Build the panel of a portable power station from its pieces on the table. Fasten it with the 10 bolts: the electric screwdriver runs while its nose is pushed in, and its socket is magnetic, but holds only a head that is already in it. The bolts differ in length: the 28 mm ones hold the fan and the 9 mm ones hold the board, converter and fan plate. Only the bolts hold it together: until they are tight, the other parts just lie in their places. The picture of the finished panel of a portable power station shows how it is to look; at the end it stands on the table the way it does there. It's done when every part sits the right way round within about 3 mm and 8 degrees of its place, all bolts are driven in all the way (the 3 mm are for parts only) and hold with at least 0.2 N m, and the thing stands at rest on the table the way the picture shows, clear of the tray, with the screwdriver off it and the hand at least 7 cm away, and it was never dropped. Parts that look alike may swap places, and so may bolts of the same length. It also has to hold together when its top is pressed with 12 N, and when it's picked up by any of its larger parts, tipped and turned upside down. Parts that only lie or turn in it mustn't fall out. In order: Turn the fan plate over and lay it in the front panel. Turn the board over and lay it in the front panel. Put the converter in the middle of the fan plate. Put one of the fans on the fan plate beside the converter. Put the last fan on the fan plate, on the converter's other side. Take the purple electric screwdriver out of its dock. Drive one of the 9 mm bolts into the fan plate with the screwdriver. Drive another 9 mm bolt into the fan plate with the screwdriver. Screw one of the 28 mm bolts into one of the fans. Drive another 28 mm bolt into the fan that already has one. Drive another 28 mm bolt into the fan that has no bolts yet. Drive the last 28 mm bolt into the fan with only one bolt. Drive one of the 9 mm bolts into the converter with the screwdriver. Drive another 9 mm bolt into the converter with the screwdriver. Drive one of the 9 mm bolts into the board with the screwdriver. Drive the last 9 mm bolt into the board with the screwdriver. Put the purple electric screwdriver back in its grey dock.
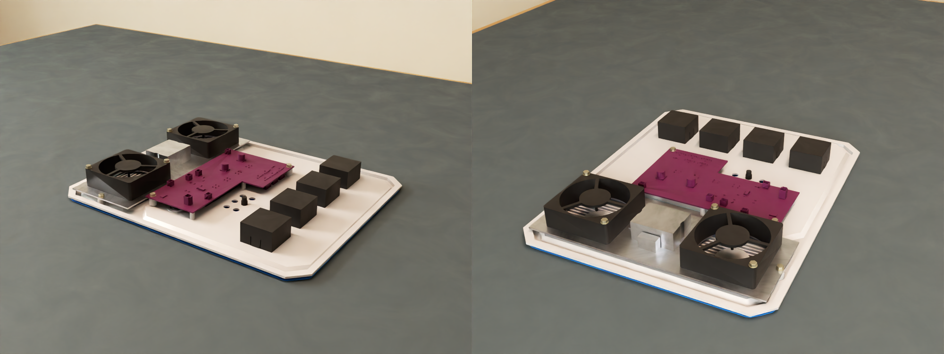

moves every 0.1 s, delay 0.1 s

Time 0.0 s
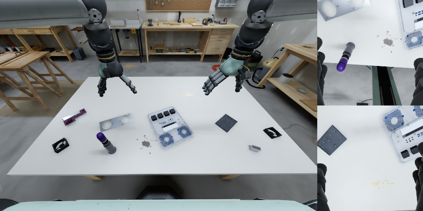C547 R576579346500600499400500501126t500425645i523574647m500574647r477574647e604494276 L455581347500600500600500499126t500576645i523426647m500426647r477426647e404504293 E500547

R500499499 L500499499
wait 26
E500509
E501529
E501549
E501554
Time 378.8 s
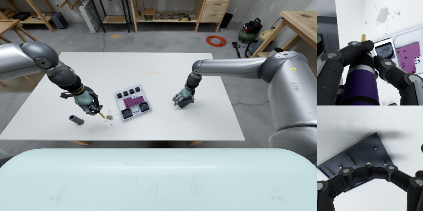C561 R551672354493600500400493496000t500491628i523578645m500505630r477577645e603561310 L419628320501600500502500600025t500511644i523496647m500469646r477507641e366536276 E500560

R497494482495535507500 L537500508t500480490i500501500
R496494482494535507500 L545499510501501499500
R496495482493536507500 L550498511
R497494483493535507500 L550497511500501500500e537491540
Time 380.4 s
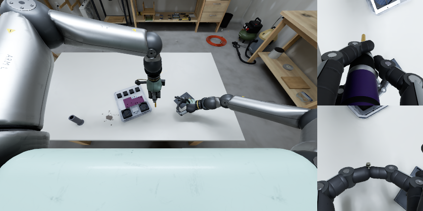C561 R532669338419553525525494597000t500491628i523578645m500505630r477577645e629587271 L502631340502600501509499600025t500511644i523496647m500469646r477507641e437533321 E500560

R478509506505507531500t500503498 L542501510501501499500
R477508506506504527500 L535502508501501499500
R479506504505502520500 L521505505
R485504503504501512500 L507507501
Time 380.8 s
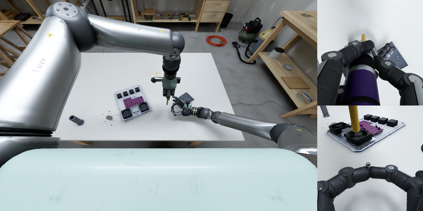C561 R523672342407512534535500594000t500491628i523578645m500505630r477577645e616606268 L520633345503600501510498599025t500511644i523496647m500469646r477507641e452536321 E500560

R491502501503501506500 L500505498
R496500499501501502500
hold
L499498499
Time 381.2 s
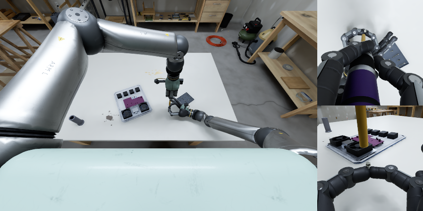C561 R520673342407504536536500593000t500491628i523578645m500505630r477577645e614609267 L521635345503600502510498599025t500511644i523496647m500469646r477507641e453537321 E500560

hold
hold
hold
R498499499
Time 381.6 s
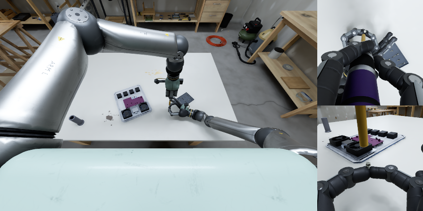C561 R520673342407504536536500593000t500491628i523578645m500505630r477577645e613610268 L521635345503600502510498599025t500511644i523496647m500469646r477507641e453537321 E500560

hold
hold
hold
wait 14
L499498499500499500500
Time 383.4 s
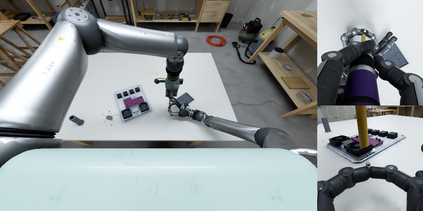C561 R520673342407504536536500593000t500491628i523578645m500505630r477577645e613610268 L521635345503600502510498599025t500511644i523496647m500469646r477507641e453537321 E500560

L499499499500497500500
L498500498500492500500
L498502498500486501500
L497503498500482501500e504503500
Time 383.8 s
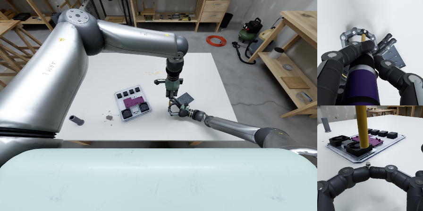C561 R520673342407504536536500593000t500491628i523578645m500505630r477577645e613610268 L521636345502600502498498600025t500511644i523496647m500469646r477507641e453539321 E500560

L497504498500479501500e505497499
L497504498501478501500t500481490
L498503498501478500500
L498503498501478500500
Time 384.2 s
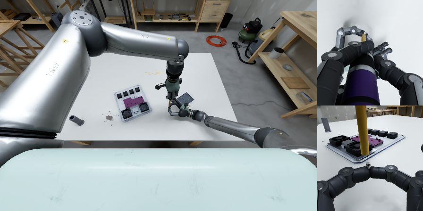C561 R520673343407504536536500593000t500491628i523578645m500505630r477577645e613610268 L520639344500600503466497594025t500511644i523496647m500469646r477507641e454540321 E500560

L496503499501479500500
L497503499500483500500
L498504498500490500500
L499504498500496501500
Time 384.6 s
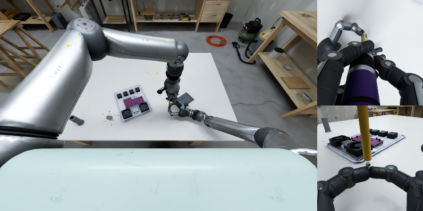C561 R520673342407504536536500593000t500491628i523578645m500505630r477577645e613610268 L519641344499600504444496583025t500511644i523496647m500469646r477507641e454543321 E500560

L499503499
hold
L498499498
L498499497
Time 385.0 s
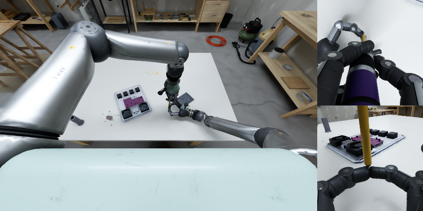C561 R520673342407504536536500593000t500491628i523578645m500505630r477577645e613610268 L519642344498600504443496582025t500511644i523496647m500469646r477507641e455544321 E500560

L500499498
Rt500503499 L501499499500501499500
L499499500500506499500
L498499500500511500500
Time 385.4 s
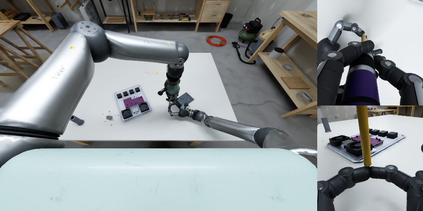C561 R520673342407504536536500593000t500491629i523578645m500505630r477577645e613610268 L519642344499600504446496584025t500511644i523496647m500469646r477507641e454544322 E500560

L500499499501513500500i500502499
Rt500504498m500492495 L502499498501514500500
L501499499500513500500m500528490
Rt500505497m500494497 L500498500500513500500i500501500
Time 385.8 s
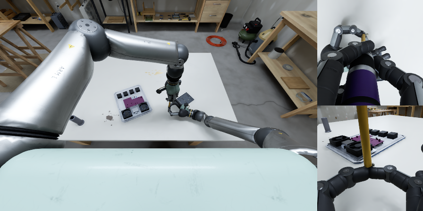C561 R520673343407504536536500593000t500492629i523578645m500503629r477577645e613610268 L520643345500600504464496593025t500511644i523497647m500469646r477507641e455543321 E500560

Rt500505497 L499498499500513500500
L500498498500513499500
L500498499500513499500
L500499499500513500500
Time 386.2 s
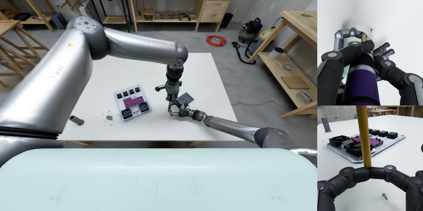C561 R520673342407504536536500593000t500492628i523578645m500503630r477577645e613610268 L521642345501600504484496599025t500511644i523496647m500469646r477507641e455541321 E500560

L500499499500512500500
L499498499500513500500
L500498498500513500500
L501498498500513500500
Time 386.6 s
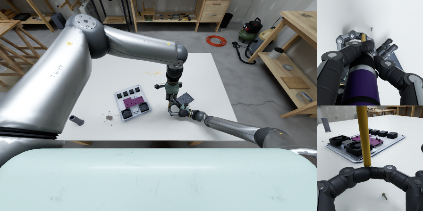C561 R520673342407504536536500593000t500492628i523578645m500503630r477577645e613610268 L521643345501600504503496600025t500511644i523496647m500469646r477507641e455540321 E500560

L500498499500513500500
L499499500500513500500
L500499499500513500500
L501498498500513500500
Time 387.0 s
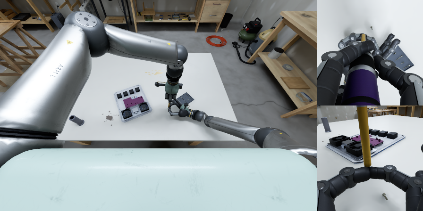C561 R520673342407504536536500593000t500492628i523578645m500503630r477577645e613610268 L521643345502600504523496597025t500511644i523496647m500469646r477507641e456539321 E500560

L501498498500512500500
L500498498500512500500
L500498498500513499500
L500498498500513499500
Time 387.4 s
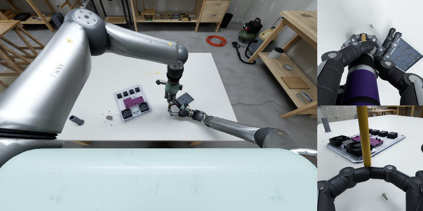C561 R520673342407504536536500593000t500492628i523578645m500503630r477577645e613610268 L522643344503600503542496591025t500511644i523496647m500469646r477507641e456537320 E500560

L500498498500513500500
L500499498500511500500i500502499
L500499498500506500500
hold
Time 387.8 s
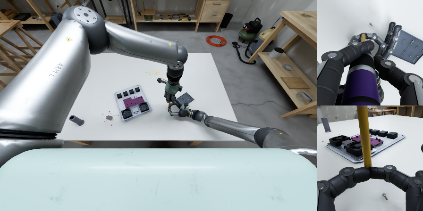C561 R520673342407504536536500593000t500492628i523578645m500503630r477577645e613610268 L523643344503600503555496584025t500511644i523497647m500469646r477507641e457536320 E500560

L499497499
L498497499500500500500
hold
L499498499
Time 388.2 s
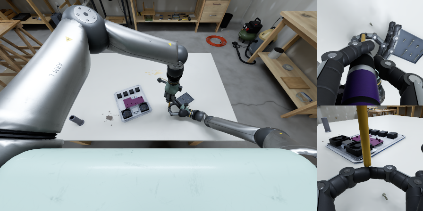C561 R520673342407504536536500593000t500492628i523578645m500503630r477577645e613610268 L523642344503600502555496583025t500511644i523497647m500469646r477507641e457536320 E500560

hold
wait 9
L499496499i500501500
L499493499500498500500
L498492499500493500500
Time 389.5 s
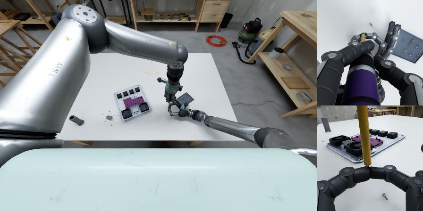C561 R520673342407504536536500593000t500492628i523578645m500503630r477577645e613610268 L523641344503600502554496584025t500511644i523496647m500469646r477507641e457535320 E500560

L497492499500487500500
L496491499500480500500e499499500
L496489500500474500500
L496489500500473500500i500502499
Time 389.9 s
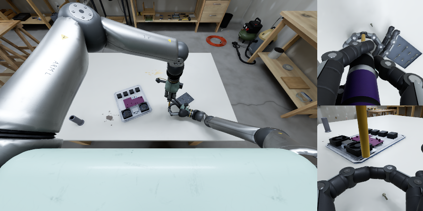C561 R520673342407504536536500593000t500492628i523578645m500503630r477577645e613610268 L522638344502600504528496596025t500511644i523496647m500469646r477507641e455535320 E500560

L497490499500476500500
L498493499500483500500
L499495499500489500500
L499496499500494500500
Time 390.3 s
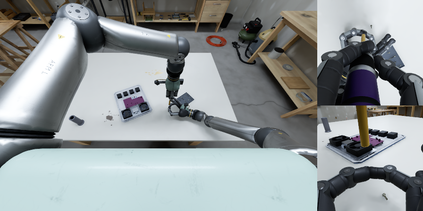C561 R520673342407504536536500593000t500492628i523578645m500503630r477577645e613610268 L521635345501600504500496600025t500511644i523497647m500469646r477507641e454536321 E500560

L499497499500498500500
hold
hold
hold
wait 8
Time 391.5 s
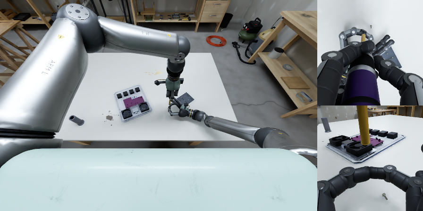C561 R520673342407504536536500593000t500492628i523578645m500503630r477577645e613610268 L521635345501600504499496600025t500511644i523497647m500469646r477507641e454536321 E500560

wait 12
L499497499
L498493498
L496488498500499500500
L487486498500497500500
L475488498500495500500
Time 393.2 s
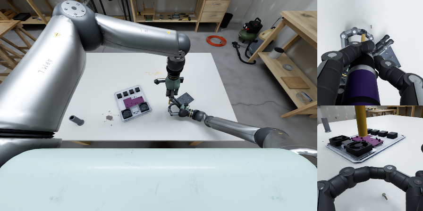C561 R520673342407504536536500593000t500492628i523578645m500503630r477577645e613610268 L519631345501600504497496600025t500511644i523497647m500469646r477507641e451533321 E500560

L461495499500493500500i500501500
L451502500500492500500e457499500
L447506499500491500500
L447507499500491500500
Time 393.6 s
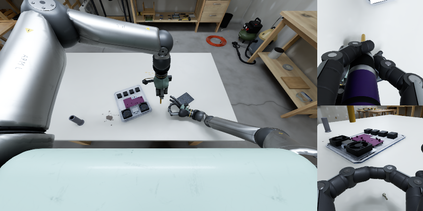C561 R520673342407504536536500593000t500492628i523578645m500503630r477577645e614610268 L500632345501600505485495599025t500511644i523496647m500469646r477507641e434532321 E500560

L450507499500491500500
R500499499 L452507499500491500500e461503491
Re499500504 L458506499500492500500
L465504499500493500500i500502499
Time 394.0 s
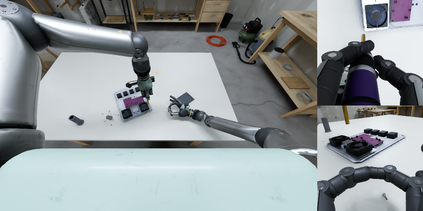C561 R520672342407504536536501593000t500492628i523578645m500503630r477577645e614609268 L479635345500600505472495596025t500511644i523496647m500469646r477507641e416533317 E500560

L475501499
L485501498500498501500
L494499499
L499498499500499500500
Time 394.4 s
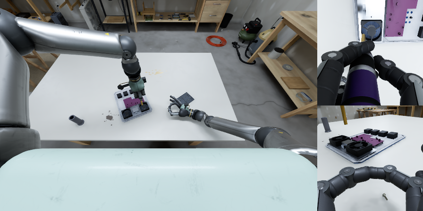C561 R521673343407504536536500593000t500492628i523578645m500503630r477577645e614609268 L472636345500600505468495595025t500511644i523497647m500469646r477507641e411534315 E500560

hold
hold
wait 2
R502498498500500498500t500499502i500503499m500499501r500503499
R506497497498500495500t500478514i500512494m500522514r500511494
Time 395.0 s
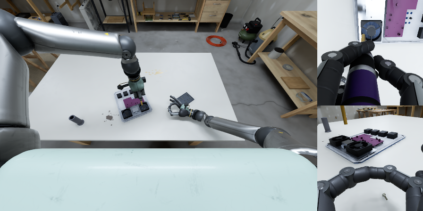C561 R520673342407504536536500593000t500492628i523578645m500503630r477577645e615608268 L472636345500600505467495594025t500511644i523497647m500469646r477507641e410534315 E500560

R512494495497499489500t500456517i500521487m500548517r500520488
R518492492495499482500t500451512m500555512
R521491491495497476500i500513491m500540503r500512492
R520491491496493471500t500476500i500508494m500520499r500507494
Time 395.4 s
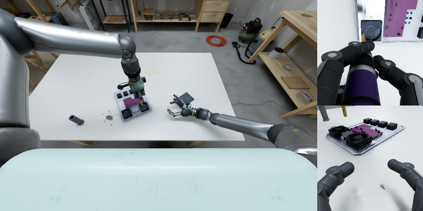C561 R527671340410526534535499594080t500453646i523597634m500551648r477596634e626594269 L472636345500600505467495594025t500511644i523497647m500469646r477507641e410534315 E500560

R519491493497491468500r500506495
R518492493497489467500r500504497
R517492493497486468500e499467526
R515491494498483470500
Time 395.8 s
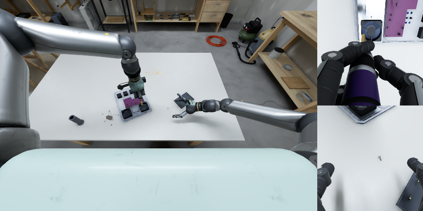C561 R535668337427565521519491598108t500436645i523602629m500563647r477603629e631578275 L472636345500600505467495594025t500511644i523497647m500469646r477507641e410534315 E500560

R513491495500479472500
R510491496502476475500
R507491498505473479500
R503491500507470483500
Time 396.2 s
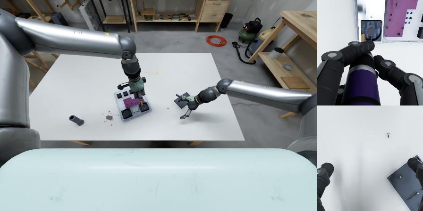C561 R542666334454589503483488598109t500436645i523602630m500563647r477603629e625570288 L472636345500600505467495594025t500511644i523497647m500469646r477507641e410534315 E500560

R499493501508468487500e479485528
R497493502509467491500
R496493502510467494500
R495493501510466496500
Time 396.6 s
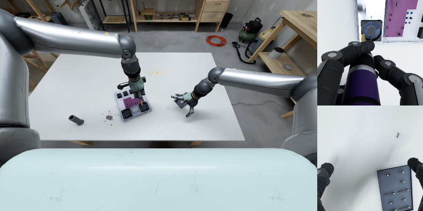C561 R543662335470595498438482576109t500436645i523602630m500563647r477603629e619564296 L472636345500600505467495594025t500511644i523497647m500469646r477507641e410534315 E500560

R495494501509466496500
R495494502509466496500e486489513
R495494503509466496500
R495494502508466496500
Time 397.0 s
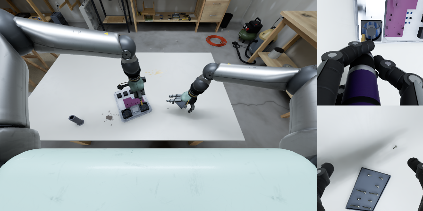C561 R541661336477597498408479532109t500436645i523602630m500563647r477603629e614560301 L472636345500600505467495594025t500511644i523497647m500469646r477507641e410534315 E500560

R495494501507466496500
R495493503507465497500e486487512
R495493503507466497500
R496492502506466496500
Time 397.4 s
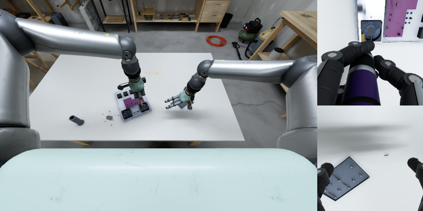C561 R539658338483599498404483479109t500436645i523602630m500563647r477603629e609554306 L472636345500600505467495594025t500511644i523497647m500469646r477507641e410534315 E500560

R496492502505465496500
R496494501505465496500
R496494502505466496500e483487510
R496494502504465496500
